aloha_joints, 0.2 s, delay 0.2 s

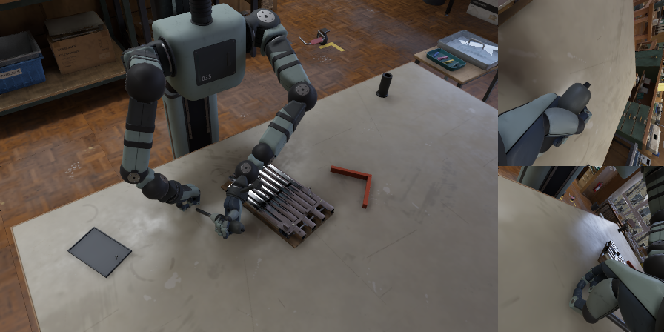R joints 118 13 -26 108 -53 -26 -115, 375 -248 -2, 6 1 -100, -26 97 0, 0, tips 15 33 90, 16 44 91, 6 37 53, -8 36 48. L joints 73 -2 73 70 -1 18 60, 549 -248 74, 30 -93 20, -45 5 89, 0, tips 31 -55 85, 16 -28 62, 5 -27 61, -7 -24 56. Torso joints 654. Base. Camera 1101 -506 939, -59 38 -71, 54 84 1
[1.272, -0.031, 1.270, 1.221, -0.025, 0.318, 1.044, 0.00, 0.031, -0.055, 0.085, 0.016, -0.028, 0.062, 0.005, -0.027, 0.061, -0.007, -0.024, 0.056, 2.061, 0.219, -0.453, 1.884, -0.920, -0.454, -2.004, 0.00, 0.015, 0.033, 0.090, 0.016, 0.044, 0.091, 0.006, 0.037, 0.053, -0.008, 0.036, 0.048, 0.654, 0.000, 0.000, 0.000]

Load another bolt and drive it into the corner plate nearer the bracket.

[1.264, -0.033, 1.263, 1.257, -0.031, 0.358, 1.040, 0.00, 0.029, -0.060, 0.082, 0.018, -0.036, 0.044, 0.005, -0.037, 0.048, -0.009, -0.036, 0.045, 2.061, 0.219, -0.453, 1.884, -0.920, -0.453, -2.004, 0.00, 0.014, 0.036, 0.090, 0.017, 0.039, 0.087, 0.006, 0.037, 0.053, -0.008, 0.035, 0.048, 0.654, 0.000, 0.000, 0.000]
